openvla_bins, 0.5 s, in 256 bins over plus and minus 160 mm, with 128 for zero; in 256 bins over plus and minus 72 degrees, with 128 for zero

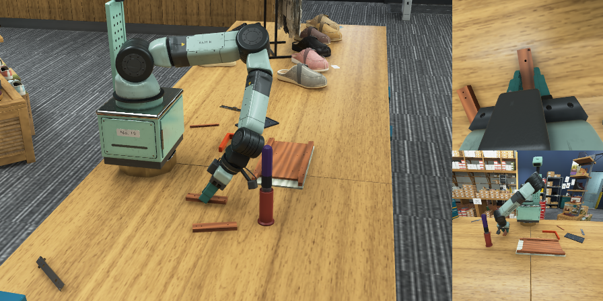R -60 134 1778, -55 70 46, 21 -42 88, 27. Camera 901, -1 -90 -43

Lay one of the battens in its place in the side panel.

154 82 134 127 108 94 0
